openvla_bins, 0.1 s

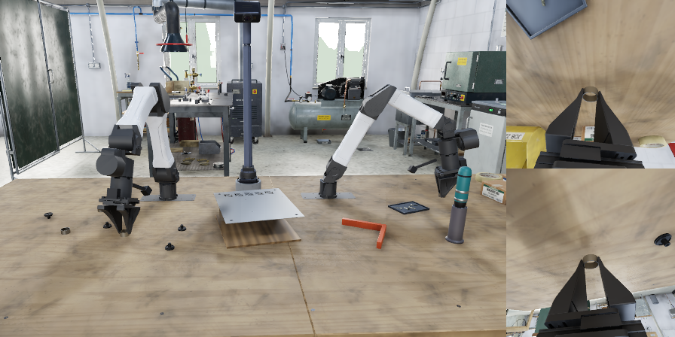R -359 172 1097, -5 99 -9, 99 4 -14, 25. L 680 89 1413, 25 94 21, 20 -26 94, 25. Camera 502, 0 -96 -27

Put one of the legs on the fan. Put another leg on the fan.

142 124 118 127 119 126 78 121 125 110 128 139 130 79
